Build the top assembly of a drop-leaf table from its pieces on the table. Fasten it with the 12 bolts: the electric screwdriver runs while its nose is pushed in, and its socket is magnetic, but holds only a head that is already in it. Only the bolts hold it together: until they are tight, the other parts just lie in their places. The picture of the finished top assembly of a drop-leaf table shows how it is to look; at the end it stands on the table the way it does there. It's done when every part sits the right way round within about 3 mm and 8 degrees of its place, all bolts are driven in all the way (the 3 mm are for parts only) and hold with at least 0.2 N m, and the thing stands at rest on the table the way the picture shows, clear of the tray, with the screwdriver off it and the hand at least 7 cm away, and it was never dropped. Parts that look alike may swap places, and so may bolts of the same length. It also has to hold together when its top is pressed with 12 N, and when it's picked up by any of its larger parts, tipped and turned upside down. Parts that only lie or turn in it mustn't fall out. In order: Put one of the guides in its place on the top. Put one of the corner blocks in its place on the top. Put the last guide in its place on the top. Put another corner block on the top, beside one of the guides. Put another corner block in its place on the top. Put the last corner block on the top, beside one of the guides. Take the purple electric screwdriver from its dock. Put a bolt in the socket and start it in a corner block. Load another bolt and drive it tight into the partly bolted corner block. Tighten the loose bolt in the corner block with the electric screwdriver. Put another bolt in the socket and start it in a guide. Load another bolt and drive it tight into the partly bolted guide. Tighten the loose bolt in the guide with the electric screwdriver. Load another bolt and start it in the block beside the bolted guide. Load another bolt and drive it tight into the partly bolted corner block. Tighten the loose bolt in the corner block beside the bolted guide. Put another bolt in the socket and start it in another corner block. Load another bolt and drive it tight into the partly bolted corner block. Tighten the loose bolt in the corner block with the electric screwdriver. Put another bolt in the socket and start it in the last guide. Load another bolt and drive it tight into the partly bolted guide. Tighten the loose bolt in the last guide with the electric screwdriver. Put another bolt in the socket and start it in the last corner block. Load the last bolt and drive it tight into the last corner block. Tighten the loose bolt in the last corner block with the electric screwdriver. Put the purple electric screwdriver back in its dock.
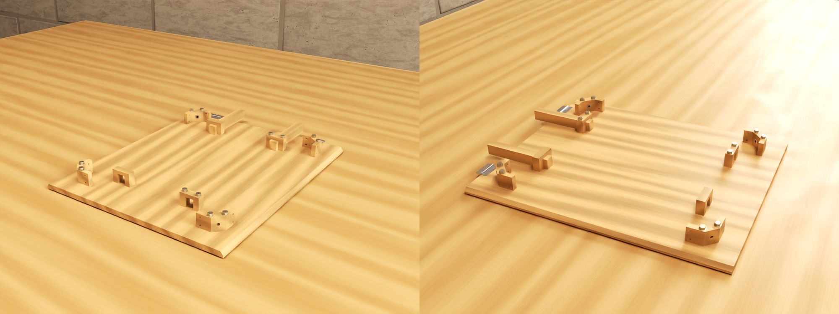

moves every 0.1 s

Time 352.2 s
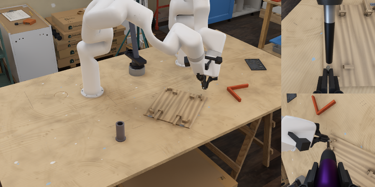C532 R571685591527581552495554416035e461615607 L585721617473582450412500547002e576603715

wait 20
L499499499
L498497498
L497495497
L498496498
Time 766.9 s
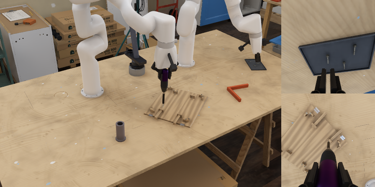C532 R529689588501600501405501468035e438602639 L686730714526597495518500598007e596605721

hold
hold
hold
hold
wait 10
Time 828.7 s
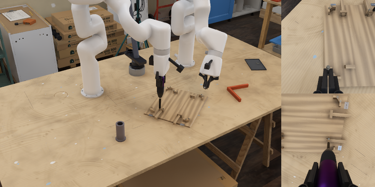C532 R525698591501600501462501407035e437602639 L587721618472582449412500548002e575602715

R499506501
hold
hold
hold
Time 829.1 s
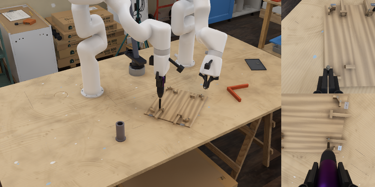C532 R525698591501600501462501407035e437602639 L587721618472582449412500548002e575602715

R498506501
hold
hold
hold
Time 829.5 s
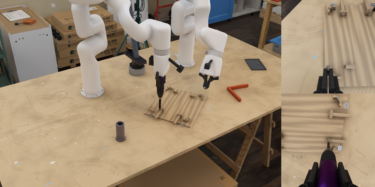C532 R525699591501600501462501407035e437602639 L587721618472582449412500548002e575602715

hold
hold
hold
hold
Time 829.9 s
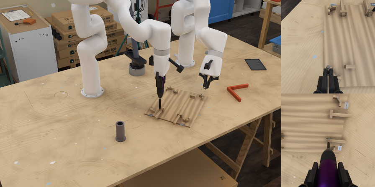C532 R525699591501600501462501407035e437602639 L587721618472582449412500548002e575602715

hold
hold
hold
hold
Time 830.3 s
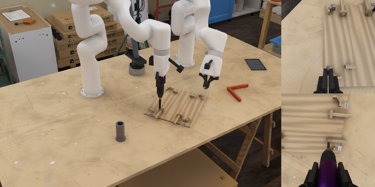C532 R525699591501600501462501407035e437602639 L587721618472582449412500548002e575602715

R499505500
hold
hold
hold
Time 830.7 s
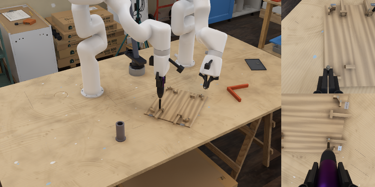C532 R525699590501600501462501407035e437602639 L587721618472582449412500548002e575602715

hold
hold
hold
R499502501
R499500501
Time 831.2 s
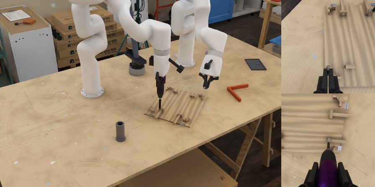C532 R525699590501600501462501407035e437602639 L587721618472582449412500548002e575602715

R499499501
hold
hold
R500501500
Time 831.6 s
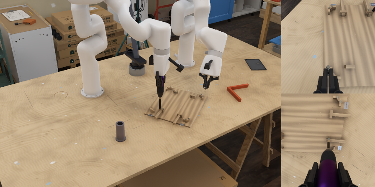C532 R525698591501600500462501407035e437602640 L587721618472582449412500548002e575602715

hold
hold
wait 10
R498501496503500499500
R495501491507500497500
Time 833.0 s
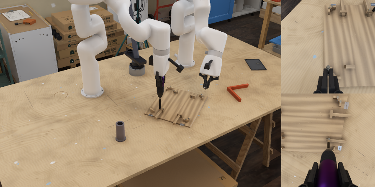C532 R525698590502600503462504407035e437602639 L587721618472582449412500548002e575602715

R491502484511500494500
R489503481513500493500
R488504479515500493500
R489505480514500494500
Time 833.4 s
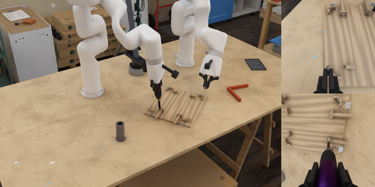C532 R520699582514596524464527411035e438602636 L587721618472582449412500547002e575602715

R491505482512500495500
R492505485510500496500
R494504489506500497500
R497502494502500499500
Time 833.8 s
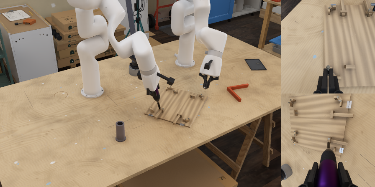C532 R517701577521591537467542416035e442603630 L587721618472582449412500548002e575602715

R499499497500500501500
R499497498
R499496498
R501495499
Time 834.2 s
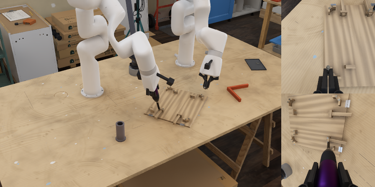C532 R517700576520591536466541415035e442603630 L587721618472582449412500548002e575602715

R502495500
hold
hold
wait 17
R500498500
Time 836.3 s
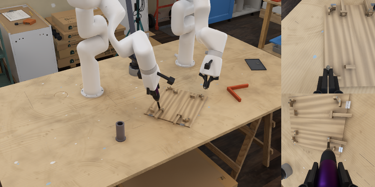C532 R517700576520591536466541415035e442603630 L587721618472582449412500548002e575602715

R501494500
R502488501499500500500
R507484506494500503500
R512484514489500506500
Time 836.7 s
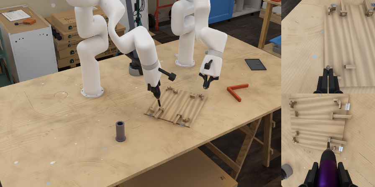C532 R519695578518593531465536413035e440602632 L587721618472582449412500548002e575602715

R517485520486499508500
R517486519484500508500
R518485520484500508500
R518485519485500508500
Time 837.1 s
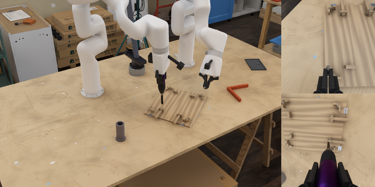C532 R526689586506599510462511408035e437602638 L587721618472582449412500548002e575602715

R513492514489500506500
R508499508493500503500
R503503503497500502500
hold
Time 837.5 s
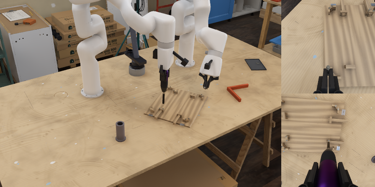C532 R530689589501600501462501408035e438602638 L587721618472582449412500548002e575602715

hold
hold
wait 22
R500501500
R500506499
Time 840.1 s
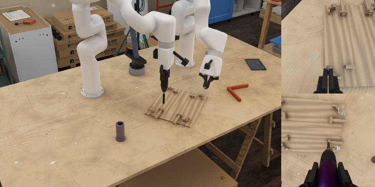C532 R530689589501600501462501408035e438602638 L587721618472582449412500548002e575602715

R499511499
R499514499
R500511500
R500507500
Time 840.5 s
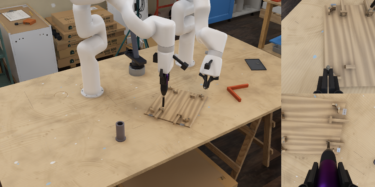C532 R529694588500600501462501408035e440602637 L587721618472582449412500548002e575602715

R500504500
R500502500
R500502500
R500502500
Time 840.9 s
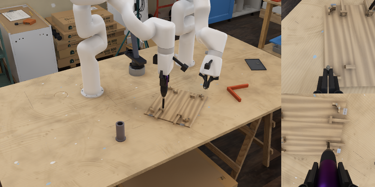C532 R529696588501600501462501408035e440602637 L587721618472582449412500548002e575602715

R499502500
R499502500
R499504500
R499505500
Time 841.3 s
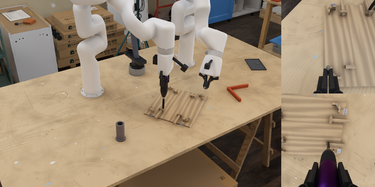C532 R529696588501600501462501407035e440602637 L587721618472582449412500548002e575602715

R498506501
R498506501
R498506501
R499505501
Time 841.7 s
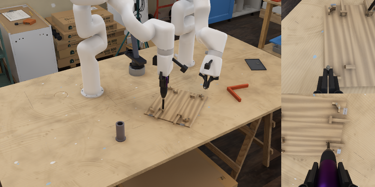C532 R529697588501600501462501408035e440602637 L587721618472582449412500548002e575602715

hold
R499506501
hold
hold
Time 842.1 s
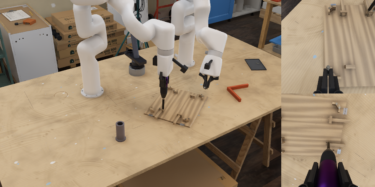C532 R529698588501600501462501408035e440602637 L587721618472582449412500548002e575602715

R499505501
hold
R499506501
hold
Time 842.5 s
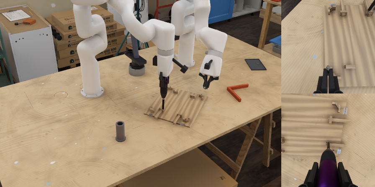C532 R529698588501600501462501408035e440602637 L587721618472582449412500548002e575602715

hold
hold
hold
hold
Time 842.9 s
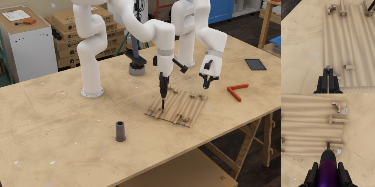C532 R529698588500600501462501408035e441602637 L587721618472582449412500548002e575602715

hold
hold
hold
R498506501
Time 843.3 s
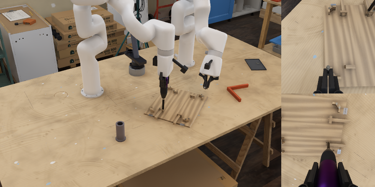C532 R529698588501600501462501408035e441602637 L587721618472582449412500548002e575602715

hold
hold
hold
hold
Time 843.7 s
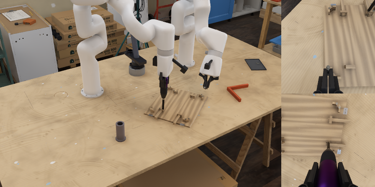C532 R529698588501600501462501407035e440602637 L587721618472582449412500548002e575602715

hold
hold
hold
hold
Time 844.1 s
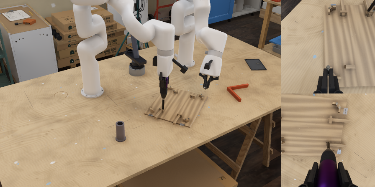C532 R529698588501600501462501407035e440602637 L587721618472582449412500548002e575602715

hold
hold
hold
hold
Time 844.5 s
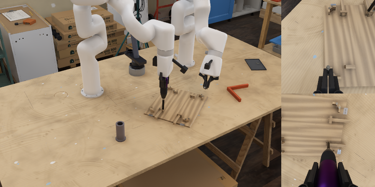C532 R529698588501600501462501408035e440602637 L587721618472582449412500548002e575602715

R499505501
hold
hold
hold
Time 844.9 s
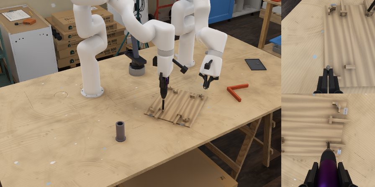C532 R529698588501600501462501407035e441602637 L587721618472582449412500548002e575602715

R498505501
hold
hold
hold
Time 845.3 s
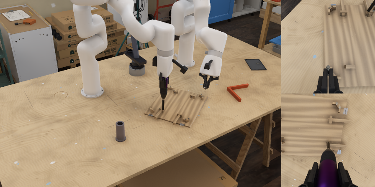C532 R529699588501600501462501407035e440602637 L587721618472582449412500548002e575602715

hold
hold
hold
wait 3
R499504501
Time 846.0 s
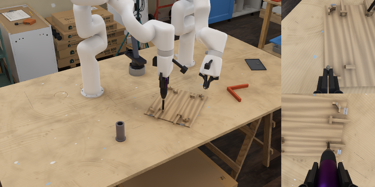C532 R529699588501600501462501407035e440602637 L587721618472582449412500548002e575602715

R499501501
R499500501
R499500501
hold
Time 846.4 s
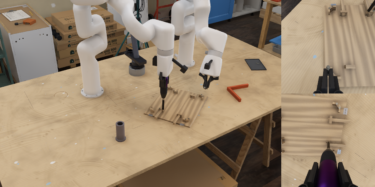C532 R529698589501600501462501407035e440602637 L587721618472582449412500548002e575602715

hold
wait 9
R499501499502500500500
R497501495504500498500
R494501490508500496500
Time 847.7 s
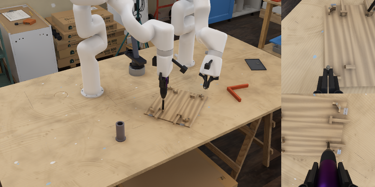C532 R529698588502600503462503407035e440602637 L587721618472582449412500548002e575602715

R491502484512500494500
R490504480514500493500
R490505478515500493500
R491505480513500494500
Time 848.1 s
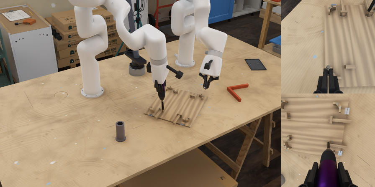C532 R525699580513597522464526410035e442602633 L587721618472582449412500547002e575602715

R492506482511500494500
R493505486509500495500
R496504491505500497500
R498501495501500499500
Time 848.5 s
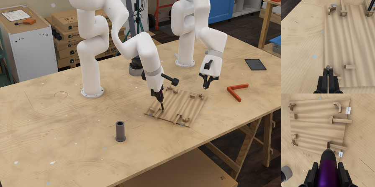C532 R522701575520591537467542415035e445604627 L587721618472582449412500548002e575602715

hold
R499498498
R500496499499501501500
R500494499
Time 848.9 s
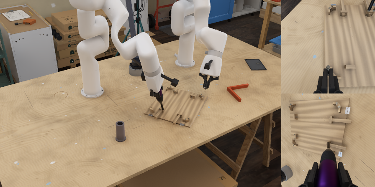C532 R521701574520591536466541416035e445604627 L587721618472582449412500548002e575602715

hold
hold
hold
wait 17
R500497500
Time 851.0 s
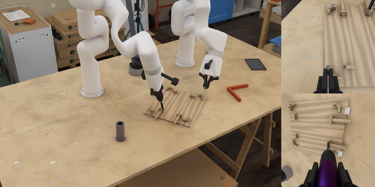C532 R521700574520591536466541415035e445604628 L587721618472582449412500548002e575602715

R500492500
R504485501501501500500
R513479504503504501500
R525477508504507502500
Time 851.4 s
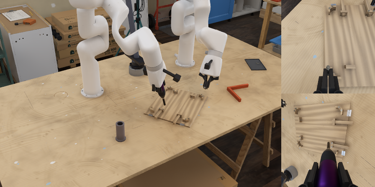C532 R525693575521590538462543418035e445603628 L587721618472582449412500547002e575602715

R535479513506510503500
R541483515508513503500
R544487516508514504500
R546490515508514504500
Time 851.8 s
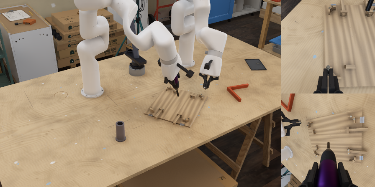C532 R542687581523587543446548431035e450605625 L587721618472582449412500548002e575602715

R547492515508514504500
R547493514509514504500
R548491515509513505500
R543492515508512504500
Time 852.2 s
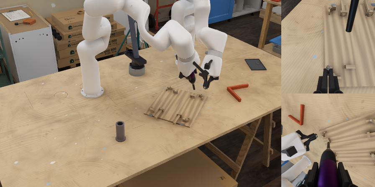C532 R562684587526584549430551449035e461610619 L587721618472582449412500547002e575602715

R537495515506510503500e521511497
R527498512505508502500
R515503508
R506506504501502500500
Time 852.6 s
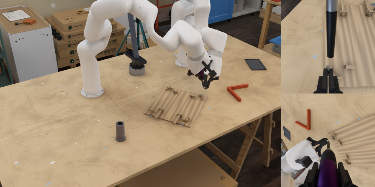C532 R572684591528581551425552459035e467613618 L587721618472582449412500548002e575602715

hold
hold
hold
hold
hold
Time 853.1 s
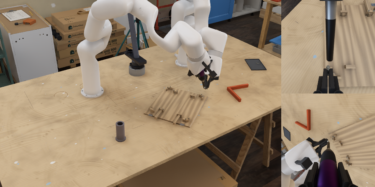C532 R572685592528581551425552459035e467613618 L587721618472582449412500547002e575602715

R500499500
hold
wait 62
L500499499
L498498498
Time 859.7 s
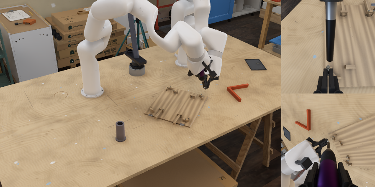C532 R572685592528581551425552459035e467613618 L587721618472582449412500547002e575602715

L497496496
L497495496
L499496497
L498497499
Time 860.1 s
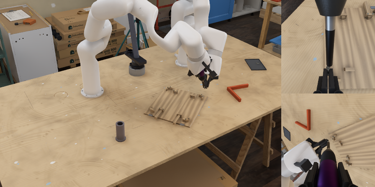C532 R572685592528581551425552459035e467613618 L586719617472582449412500547002e574602716

L499497499
L499498499
L500499499
L499499499
L499499499
